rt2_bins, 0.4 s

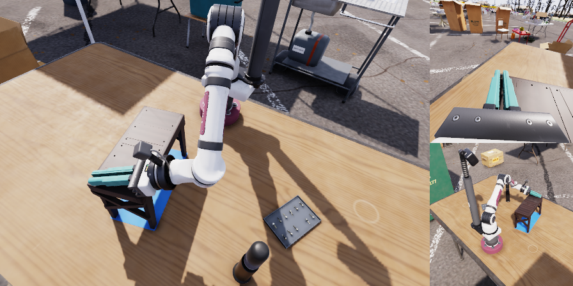R 542 -21 205, 41 -86 -29, -90 -43 0, 6. Camera 645 293 619, -59 -28 -76, -49 87 7

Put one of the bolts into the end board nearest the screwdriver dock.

0 128 129 126 128 128 128 244
